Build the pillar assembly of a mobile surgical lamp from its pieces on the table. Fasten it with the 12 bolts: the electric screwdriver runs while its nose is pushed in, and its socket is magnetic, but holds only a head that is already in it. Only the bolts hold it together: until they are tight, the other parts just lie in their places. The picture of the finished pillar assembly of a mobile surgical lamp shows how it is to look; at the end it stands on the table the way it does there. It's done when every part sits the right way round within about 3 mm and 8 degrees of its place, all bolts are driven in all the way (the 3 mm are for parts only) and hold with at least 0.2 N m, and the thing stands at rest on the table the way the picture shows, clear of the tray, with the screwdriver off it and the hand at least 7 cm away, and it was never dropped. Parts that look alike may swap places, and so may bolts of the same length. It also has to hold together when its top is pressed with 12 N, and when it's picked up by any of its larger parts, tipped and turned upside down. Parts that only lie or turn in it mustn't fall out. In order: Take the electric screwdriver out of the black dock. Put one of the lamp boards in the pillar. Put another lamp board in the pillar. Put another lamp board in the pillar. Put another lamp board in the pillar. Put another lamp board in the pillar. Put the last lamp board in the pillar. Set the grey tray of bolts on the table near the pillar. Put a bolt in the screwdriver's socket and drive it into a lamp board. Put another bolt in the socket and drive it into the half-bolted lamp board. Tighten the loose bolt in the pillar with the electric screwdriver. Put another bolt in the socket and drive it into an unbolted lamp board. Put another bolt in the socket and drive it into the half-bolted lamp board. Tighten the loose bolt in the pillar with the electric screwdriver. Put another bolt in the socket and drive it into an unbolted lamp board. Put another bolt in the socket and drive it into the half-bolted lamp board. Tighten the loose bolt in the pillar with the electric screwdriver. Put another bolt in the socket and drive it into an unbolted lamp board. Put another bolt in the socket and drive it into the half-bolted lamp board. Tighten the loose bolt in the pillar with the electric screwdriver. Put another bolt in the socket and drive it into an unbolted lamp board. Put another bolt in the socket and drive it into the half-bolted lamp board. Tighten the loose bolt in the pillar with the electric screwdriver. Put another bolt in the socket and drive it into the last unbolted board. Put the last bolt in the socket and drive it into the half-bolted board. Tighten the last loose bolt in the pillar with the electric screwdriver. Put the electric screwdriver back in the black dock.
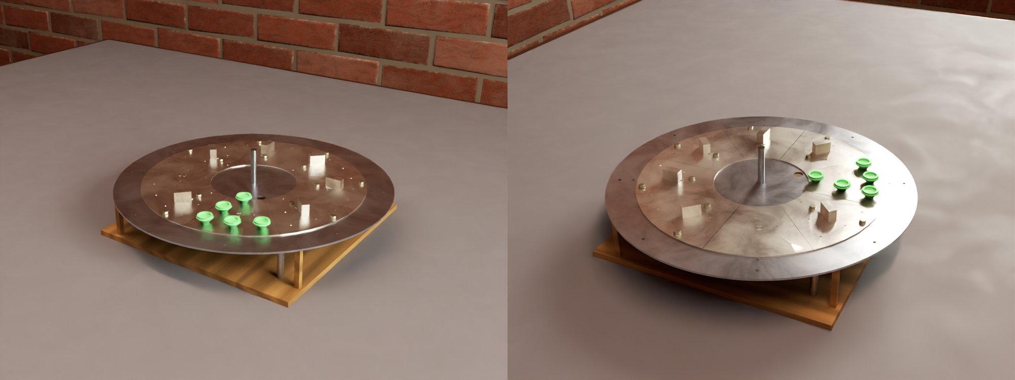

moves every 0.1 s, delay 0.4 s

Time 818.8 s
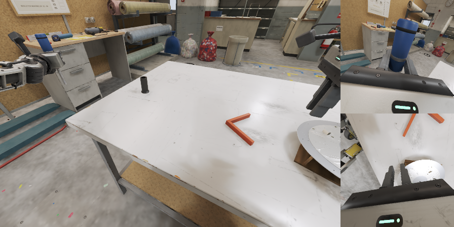C538 R583550311500600500545500589018e624526260 L375540403469500595595500531033e392527279 E496538

R494500505500498500500 L488499492500498500500 B500500436
R493500506500498500500 L487498490 B500500441
R493500506500498500500 L487499489500498500500 B500500447
R492500506500497500500 L485499488500498500500 B500500453
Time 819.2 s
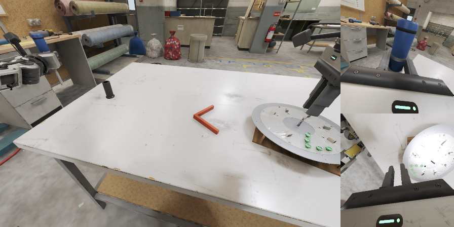C538 R581550312500600500543501590018e623525262 L372541400468501595595500532033e390527277 E496538

R491500506500497500500 L484499488500497500500 B500500459
R491500507500497499500 L483499487500497500500 B500500465
R490499508500497499500 L482499486500497500500e493497489 B500500472
R489500508500497500500e494494509 L480499484500497500500 B500500479
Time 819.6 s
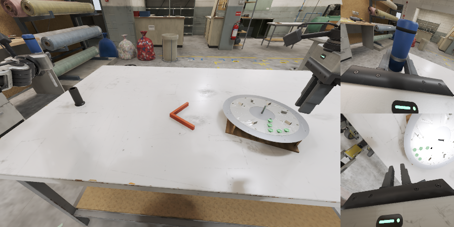C538 R578550315500600500540501592018e621525265 L366541396465501594594500535033e387527274 E496538

R488499508500497500500 L481499484500497500500 B500500487
R488499508500497500500 L480498483501497500500 B500500494
R489501508500497500500 L481501483500497500500
R491500506501497500500 L484500486500497500500
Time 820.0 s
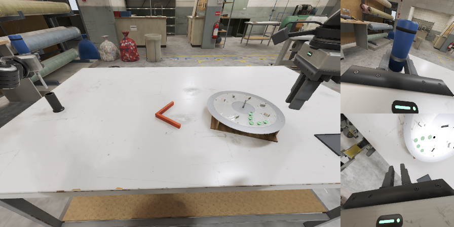C538 R574549318500600499536501593018e619523269 L358540390460501592592500540033e383525269 E496538

R494500503 L491498491
R497500502 L496499496500499500500
L499499498
hold
